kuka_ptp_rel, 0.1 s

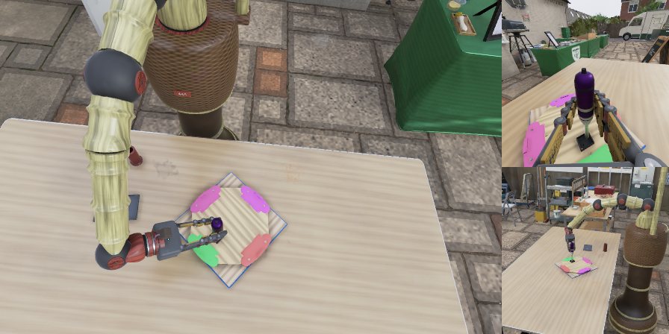R joints 4 82 14 43 56 91 35, 675 185 162, -38 86 -35, 91 41 1, 34. Torso joints 412. Base. Camera 858 241 959, -45 4 -89, -7 99 8

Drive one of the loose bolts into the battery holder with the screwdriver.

PTP_REL {A1 -0.10, A2 -0.25, A3 0.23, A4 0.28, A5 0.07, A6 -0.21, A7 -0.18}
GRIP(20.5)
